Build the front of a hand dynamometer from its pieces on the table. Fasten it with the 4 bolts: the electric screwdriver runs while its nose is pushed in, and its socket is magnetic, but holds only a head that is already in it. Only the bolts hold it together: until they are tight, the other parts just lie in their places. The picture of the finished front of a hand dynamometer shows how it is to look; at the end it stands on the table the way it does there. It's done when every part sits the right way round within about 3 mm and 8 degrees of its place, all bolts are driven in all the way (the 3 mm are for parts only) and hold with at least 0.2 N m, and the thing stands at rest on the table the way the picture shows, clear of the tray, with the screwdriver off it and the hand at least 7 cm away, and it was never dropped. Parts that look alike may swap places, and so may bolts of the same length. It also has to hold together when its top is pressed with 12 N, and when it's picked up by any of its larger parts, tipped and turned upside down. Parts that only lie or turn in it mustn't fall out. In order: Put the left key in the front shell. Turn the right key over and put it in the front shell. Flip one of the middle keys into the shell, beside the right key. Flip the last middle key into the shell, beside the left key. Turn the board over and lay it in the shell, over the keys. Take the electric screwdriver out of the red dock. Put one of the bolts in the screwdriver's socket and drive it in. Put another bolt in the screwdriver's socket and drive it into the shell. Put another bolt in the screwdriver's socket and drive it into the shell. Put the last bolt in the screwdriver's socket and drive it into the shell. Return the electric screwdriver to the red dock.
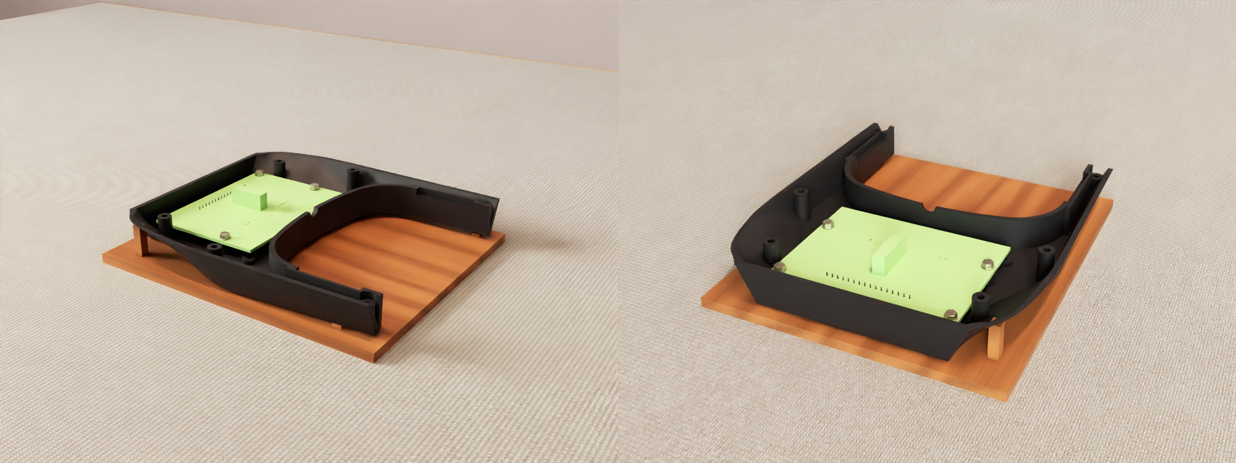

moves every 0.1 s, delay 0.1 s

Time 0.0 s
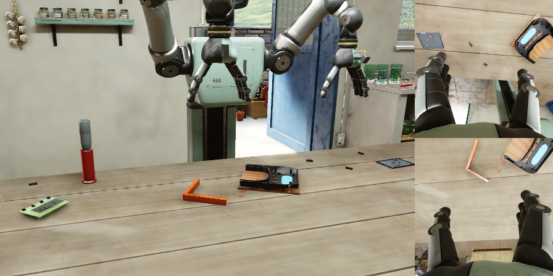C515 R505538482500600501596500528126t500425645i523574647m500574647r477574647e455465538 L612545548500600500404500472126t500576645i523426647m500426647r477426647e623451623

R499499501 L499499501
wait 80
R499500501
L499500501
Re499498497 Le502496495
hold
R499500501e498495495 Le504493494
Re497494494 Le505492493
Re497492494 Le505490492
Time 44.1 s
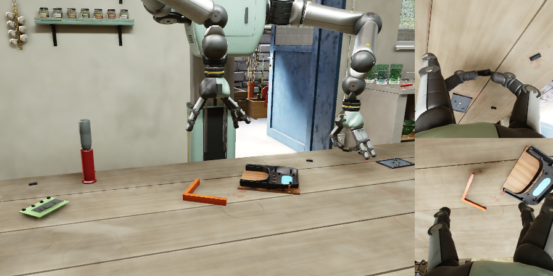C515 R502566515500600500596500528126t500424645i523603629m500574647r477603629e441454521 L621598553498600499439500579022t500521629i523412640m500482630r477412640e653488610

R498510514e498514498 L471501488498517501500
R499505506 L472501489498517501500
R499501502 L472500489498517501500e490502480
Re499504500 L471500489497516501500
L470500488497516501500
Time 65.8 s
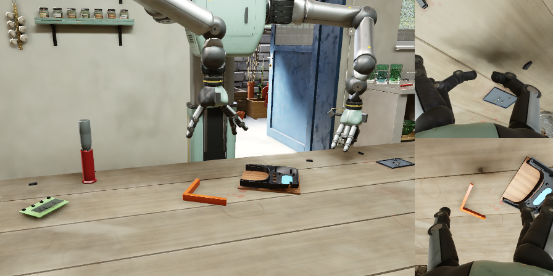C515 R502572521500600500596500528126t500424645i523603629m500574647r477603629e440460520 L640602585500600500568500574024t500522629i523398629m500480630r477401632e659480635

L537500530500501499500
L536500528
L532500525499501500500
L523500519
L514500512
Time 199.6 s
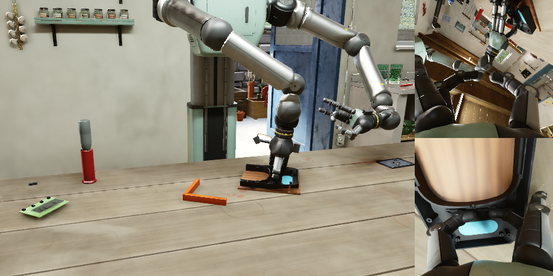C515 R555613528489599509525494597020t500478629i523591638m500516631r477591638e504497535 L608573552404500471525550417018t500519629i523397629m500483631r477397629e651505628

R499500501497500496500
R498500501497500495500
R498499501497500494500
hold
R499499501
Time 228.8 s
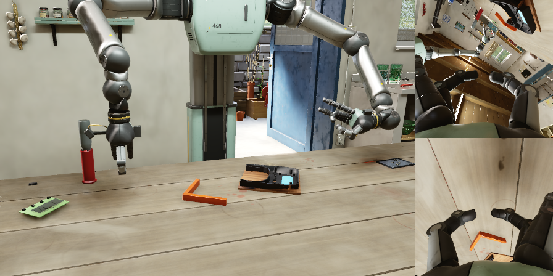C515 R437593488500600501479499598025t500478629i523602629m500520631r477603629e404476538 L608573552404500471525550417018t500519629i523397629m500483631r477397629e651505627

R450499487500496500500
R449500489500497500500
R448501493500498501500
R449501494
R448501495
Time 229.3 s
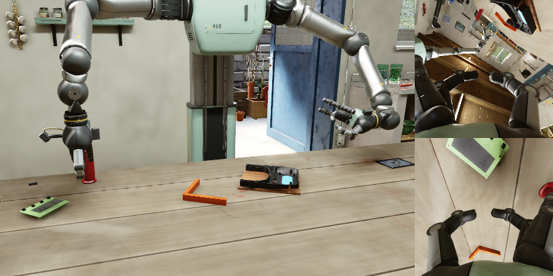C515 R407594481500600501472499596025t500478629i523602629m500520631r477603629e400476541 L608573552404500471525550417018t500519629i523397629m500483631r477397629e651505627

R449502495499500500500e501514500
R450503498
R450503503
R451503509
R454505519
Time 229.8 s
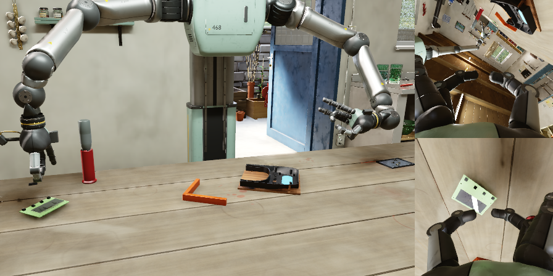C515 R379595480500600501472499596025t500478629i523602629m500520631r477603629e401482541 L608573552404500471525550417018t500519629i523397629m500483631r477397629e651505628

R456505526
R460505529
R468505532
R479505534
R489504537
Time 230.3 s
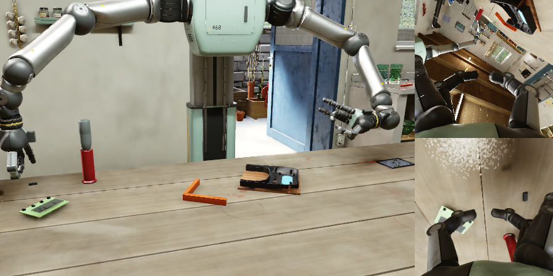C515 R358599494500600501472499596025t500478629i523602629m500520631r477603629e395485548 L608573552404500471525550417018t500519629i523397629m500483631r477397629e651505628

R496504540
R501504541
R502504539
R502503533
R501502525
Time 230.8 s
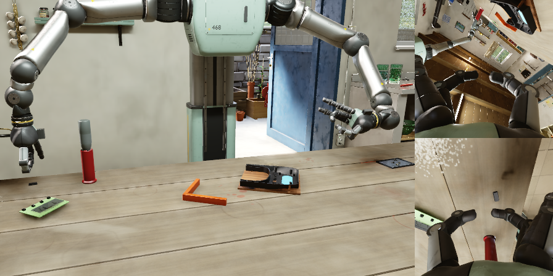C515 R357601513499600500472500596025t500478629i523602629m500520631r477603629e382479565 L608573552404500471525550417018t500519629i523397629m500483631r477397629e651506628

R501501515
R501500506
hold
hold
hold
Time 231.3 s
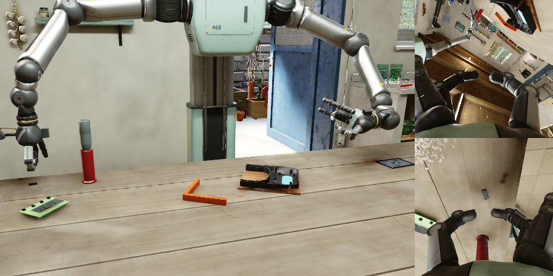C515 R357602520500600500472499596025t500478629i523602629m500520631r477603629e379478570 L608573552404500471525550417018t500519629i523397629m500483631r477397629e651506628

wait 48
Rt500501500m500498500
R499501502500497500500t500500499m500499500
R497504502500494500500t500502499i500498502m500496498r500497503
R495509502500490500500i500496504r500495505
R493513502500488500500i500495504r500494505
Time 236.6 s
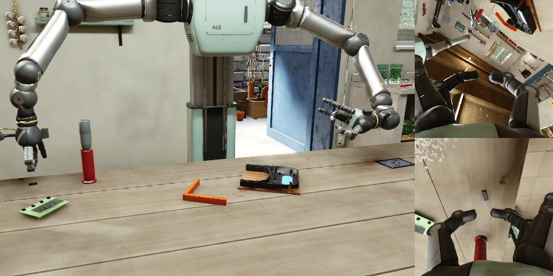C515 R356603520500600500468499595023t500478629i523602629m500519631r477602629e380478569 L608573552404500471525550417018t500519629i523397629m500483631r477397629e651506628

R494516502500490500500r500496503
R496516502500494500500t500501500i500497503m500499500r500498502
R499513502t500501500i500495503m500499500
R500508501t500502500i500495504m500499500
R500504501m500499500r500501499
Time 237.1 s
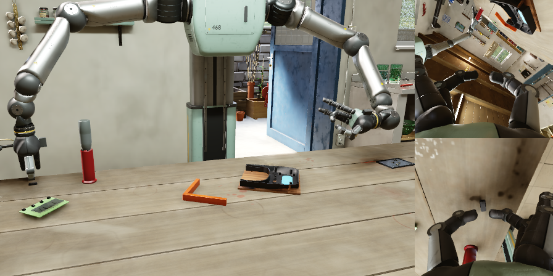C515 R354611520500600501454499589019t500480628i523597634m500516629r477594636e383483564 L608573552404500471525550417018t500519629i523397629m500483631r477397629e651506628

Rt500501501i500509493m500501502r500506495
hold
Rr500506495
Rm500501500
hold
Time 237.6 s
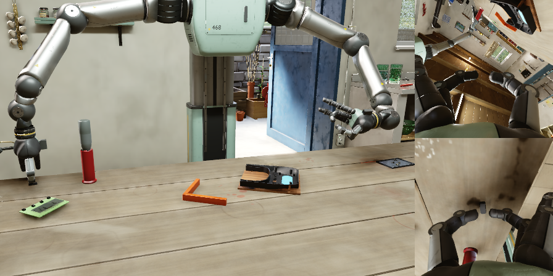C515 R354613520500600501454499589018t500481629i523601630m500516631r477601631e383484563 L608573552404500471525550417018t500519629i523397629m500483631r477397629e651506628

hold
hold
hold
R501499501
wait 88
R500500501
R500505501500499500500
R500509501
R501508501
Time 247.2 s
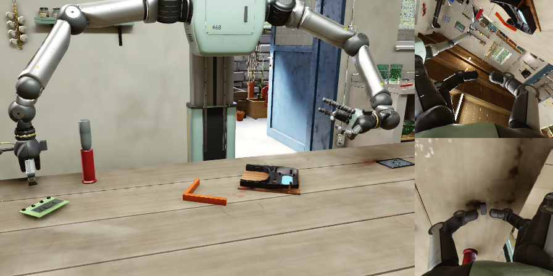C515 R354614520500600501454499589018t500481629i523602629m500517630r477602630e384485563 L608573552404500471525550417018t500519629i523397629m500483631r477397629e651506628

R501504501
R500502501
R500501501
hold
hold
hold
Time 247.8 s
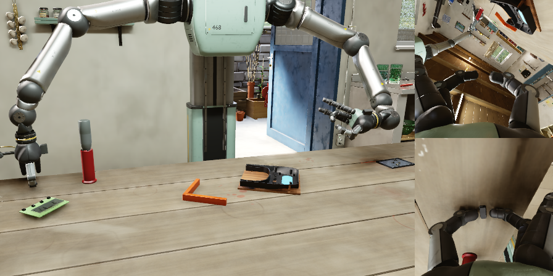C515 R354617520500600501454499589018t500481629i523602629m500517630r477602630e385487561 L608573552404500471525550417018t500519629i523397629m500483631r477397629e651505628

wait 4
Rt500503500m500497500
Rt500505500m500495500
hold
Rt500504500m500495500
Rt500503500m500495500
Rt500503500m500495500
Rt500503500m500498500
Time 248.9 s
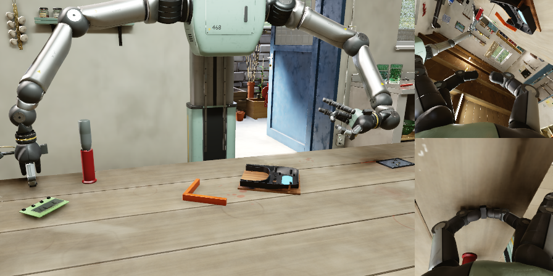C515 R354617520500600501454499589007t500486629i523602629m500511631r477602630e385487561 L608573552404500471525550417018t500519629i523397629m500483631r477397629e651506628

Rt500500499m500498498
Rt500501498i500497503m500496497r500497503
Ri500494505r500495505
Rt500502499i500493506m500495498r500494505
Rr500494504
Rt500503499i500495503
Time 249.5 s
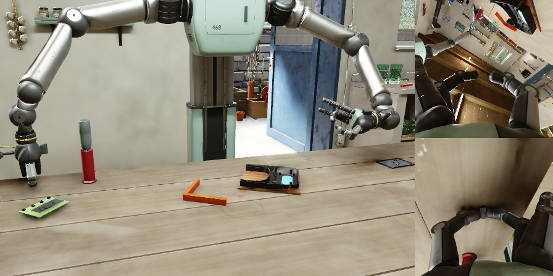C515 R354617520500600501454499589006t500486628i523598633m500510630r477598634e385487562 L608573552404500471525550417018t500519629i523397629m500483631r477397629e651506628

Ri500497502r500499501
hold
Ri500495503
Ri500495503
hold
Ri500496503
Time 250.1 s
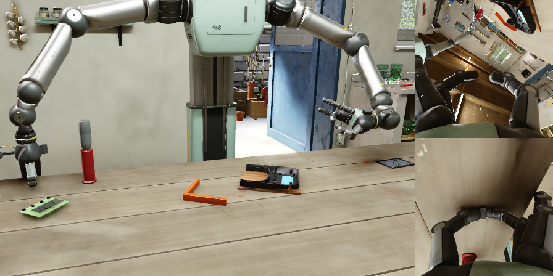C515 R354617520500600501454499589006t500486629i523591638m500510630r477593637e385487562 L608573552404500471525550417018t500519629i523397629m500483631r477397629e651506628

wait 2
Ri500498501
Ri500499500
hold
Ri500497502
Ri500496503
hold
Ri500496502
Ri500498501
hold
Ri500496502
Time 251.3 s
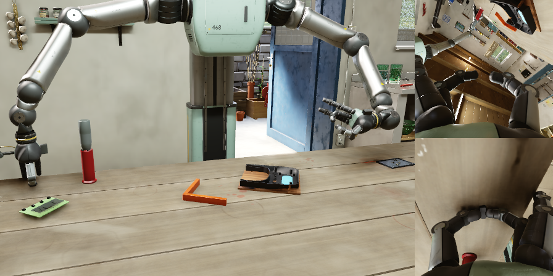C515 R354617520500600501454499589006t500486629i523590638m500510631r477594637e385487561 L608573552404500471525550417018t500519629i523397629m500483631r477397629e651506628

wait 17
Rm500495497 Lt500501500m500499500
Rt500505498i500496503m500492496r500499500 L499500501501500499500t500504500m500496500
R501497500t500506497i500494503m500489494r500498501 L497500501503499499500t500506500m500494500
R501490499i500493504r500497502 L496501501506498498500
R500483497t500507497r500493504 L494501502509497497500
R500475494i500494503 L492501501510496497500
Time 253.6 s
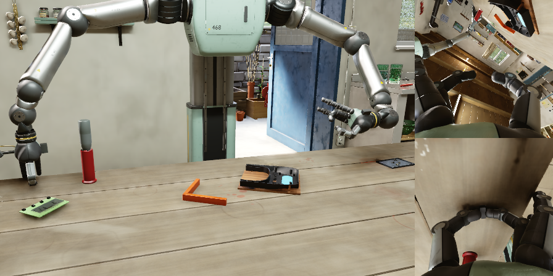C515 R354615520500600501454499589006t500486629i523588640m500510631r477592638e384486562 L607573552405503470527554420027t500523629i523397629m500478631r477397629e652504628

R501467490i500495503r500494504 L491501502511496497500
R503467482i500495503r500494503 L491501502511496497500
R505470473i500496502m500489493 L492501501511495496500
R508476464i500497502r500498501 L491502501511495496500
R510482458i500498501r500497501 L492502501511494497500e504489505
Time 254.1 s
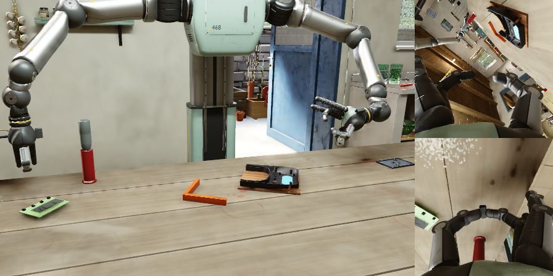C515 R355600511500600500454500589006t500487629i523580644m500510631r477582643e383480563 L602574552408515464536567435030t500525629i523397629m500477631r477397629e654498633

R516486457r500497501 L492501501511494497500
R522489460r500497501 L492501501511494497500
R530491465r500498501 L491501502511494498500
R537493471 L491501502510494498500
R542493476 L491501501510494497500
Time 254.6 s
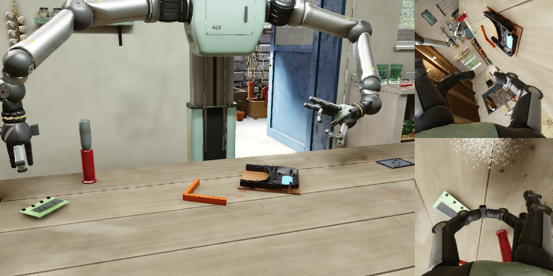C515 R365593489500600501454499589006t500487629i523578645m500510631r477579645e394482548 L597576551413528459546576455030t500525629i523397629m500477631r477397629e656493637

R543494480 L492502501510493497500
R545494486 L491502501510493498500
R548494494 L491501501510493498500
R549494500 L491501501510492498500
R550495505 L491501501509492498500
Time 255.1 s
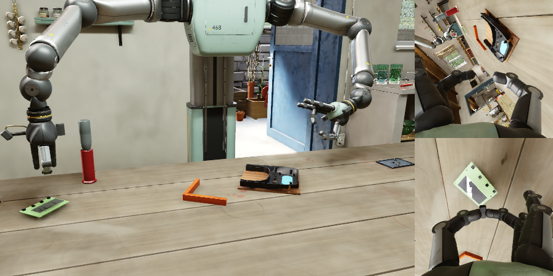C515 R389590479500600501454499589006t500487629i523578645m500510631r477578645e398480543 L593577551420540455554581476030t500525629i523397629m500477631r477397629e657490640

R550494507 L490501501509492498500
R549494509 L491501501509492498500
R549494512499500497500t500506496 L491501502509492498500
R547495516499500493500e495496505 L491501502509491498500
R543495523499500489500 L490501501509491498500
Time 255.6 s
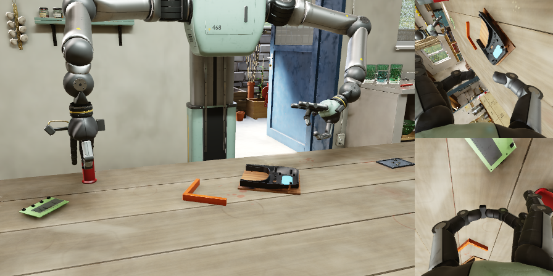C515 R413588482500600500454500589006t500487629i523578645m500510631r477578645e396478544 L588578551428550451558581497030t500525629i523397629m500477631r477397629e657489642

R540494527498501486500 L490501501508491498500
R539494529498501484500 L490501501508491498500
R538495530498501482500 L490501501508490498500
R537495529497501482500 L491502500508490499500
R537495530497501482500 L491502500508490499500
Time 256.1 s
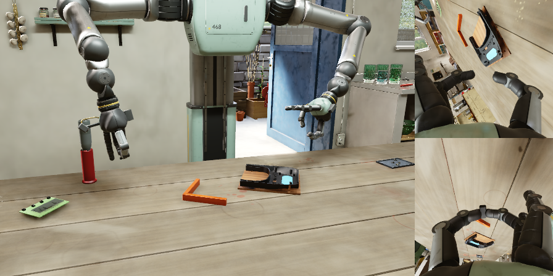C515 R439585497526597497457515589006t500487629i523578645m500510631r477578645e388477555 L583580551440561449559577523030t500525629i523397629m500477631r477397629e657489641

R539495530498501482500 L490501501507490498500
R538496530498501482500 L490501501507490498500
R538496531498501482500 L490502501507490499500
R538496531498501482500 L490502501507490499500
R539496530498501482500 L491502501506490498500
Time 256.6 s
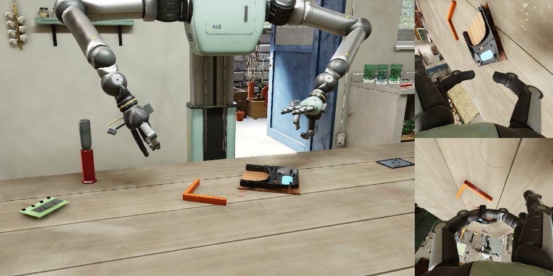C515 R460583513554584492466531589006t500487629i523578645m500510631r477578645e381477566 L578581551451570448555571544030t500525629i523397629m500477631r477397629e656491638

R539497530498501482500 L491501501506489498500
R539497530498501482500 L491502501506489499500
R539497531498501483500 L490502500506489499500
R538497529497501483500e507513490 L491502500505489498500
R538498530498500482500 L490501500505488498500
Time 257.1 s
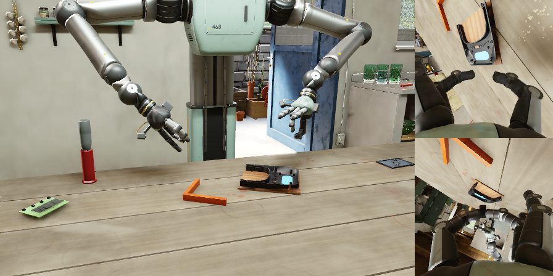C515 R480581527576564489478541589006t500487629i523578645m500510631r477578645e381481567 L574583551462576448546565561030t500525629i523397629m500477631r477397629e655496633

R538497529498500482500 L490502501505488499500
R539497531498501483500 L490502501505488499500
R540497530498501483500 L490502501505489498500
R540497530498500483500e523538485 L490501501504489498500e492512475
R539497530498500483500 L491502500504488498500
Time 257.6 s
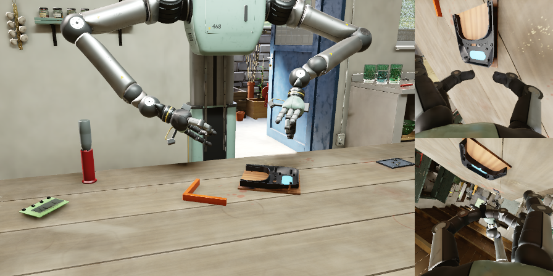C515 R504578544593534486495549587006t500487629i523578645m500510631r477578645e388495560 L568584551477583449532556577030t500525629i523397629m500477631r477397629e652502624

R539497530498501483500 L491502500504488498500
R538497526499501485500 L490501500503489498500
R538497523499500486500 L489501502502490498500
R534497514499500491500e528530497 L488501502501493499500
R532498507499500495500 L487501502501496500500
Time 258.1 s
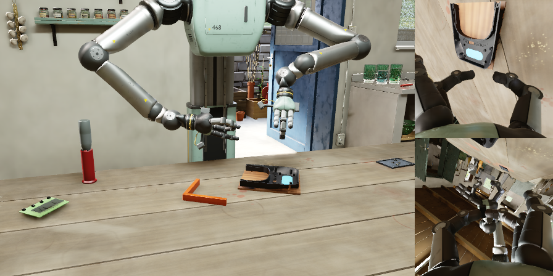C515 R525576558599505485510550586006t500487629i523578645m500510631r477578645e403517557 L563585550490586450516551585030t500525629i523397629m500477631r477397629e645509611

R529499501 L487500503
R526500498 L487500503
R520500497 L489500503
R513499499 L493500503
R506500500 L496499502
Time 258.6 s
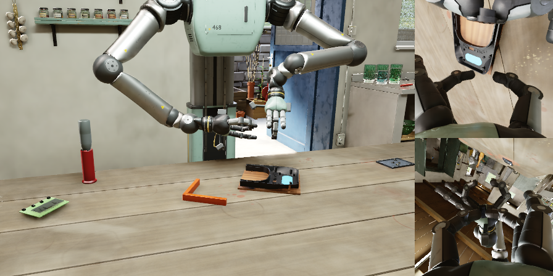C515 R540576559599500485512550586006t500487629i523578645m500510631r477578645e413526555 L557585551492587451513550586030t500525629i523397629m500477631r477397629e639514604

hold
R500499501
hold
hold
hold
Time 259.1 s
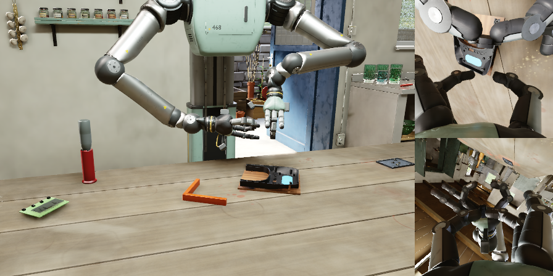C515 R541576559599501485512550586006t500487629i523578645m500510631r477578645e414526555 L556585551492587451513550586030t500525629i523397629m500477631r477397629e638515603

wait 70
L500500501500501500500
L500499502500504501500
L501498502500509502500
L503497502500515504500
L504496502499520506500e523477525
L504495501497523507500
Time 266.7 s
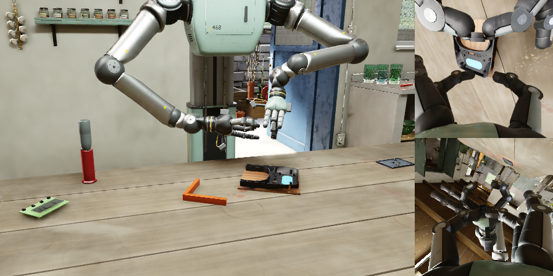C515 R541576558599501485512550586006t500487629i523578645m500510631r477578645e414526555 L556585552483587453523550584030t500525629i523397629m500477631r477397629e643511609

L504495501496524508500
L504495501495524509500
L504495501494524509500
L504495502494522509500
L504496502493522509500
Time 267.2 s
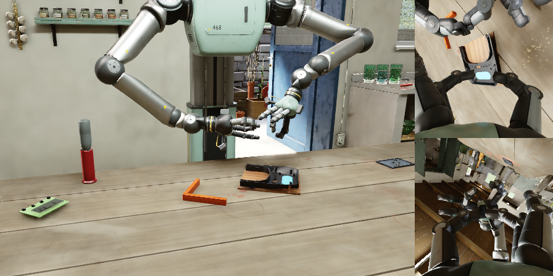C515 R541576559599501485512550586006t500487629i523578645m500510631r477578645e414526555 L557583553452579461548561563030t500525629i523397629m500477631r477397629e652501621

L503497502492522509500
L503496501491522510500
L503496501490521511500
L503496501489520512500e499499494
L502496502488519512500
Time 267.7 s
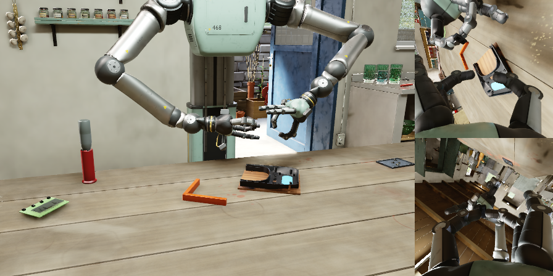C515 R541576559599501485512550586006t500487629i523578645m500510631r477578645e414526555 L559580553427563474556577531030t500525629i523397629m500477631r477397629e653498624

L502496501488518512500
L502497502488517512500
L502497501487517513500
L502497501486516514500
L502497501485515515500
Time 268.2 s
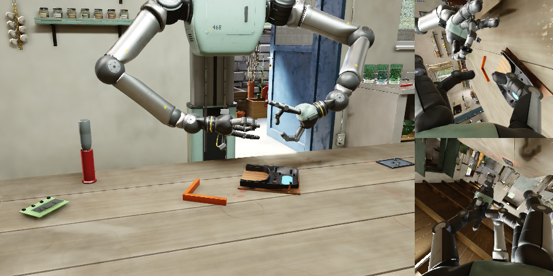C515 R541576559599501485512550586006t500487629i523578645m500510631r477578645e414526555 L560578554409540490540591494030t500525629i523397629m500477631r477397629e651501618

L502497502485514515500
L501497502485513515500
L500496501486511515500
L497497502487510515500
L491498503490507512500
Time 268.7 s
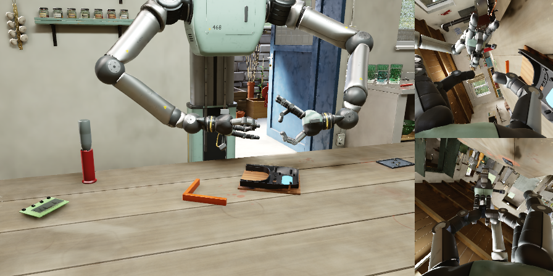C515 R541576559599501485512550586006t500487629i523578645m500510631r477578645e414526555 L561576555401512507508592461030t500525629i523397629m500477631r477397629e645506607

L484498504493505508500
L478498505496503504500
L473499505
L472500505
L475499505
